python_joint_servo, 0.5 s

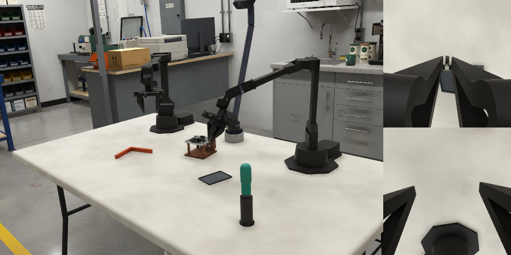R joints 36 -11 108 0 81 -1, 307 -291 190, 2 1 -100, 60 -80 0, 62. L joints 50 -2 113 -12 44 122, 353 172 139, 39 -23 -89, -82 36 -45, 8. Camera 1430 1217 632, -65 -70 -28, -72 69 -6
right.servo_j([0.627, -0.183, 1.889, 0.001, 1.415, -0.019])
right.gripper.move(0.062)
left.servo_j([0.864, -0.032, 1.975, -0.211, 0.763, 2.122])
left.gripper.move(0.008)

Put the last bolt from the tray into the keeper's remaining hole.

left.servo_j([1.139, -0.026, 2.031, -0.589, 0.664, 1.754])
left.gripper.move(0.000)
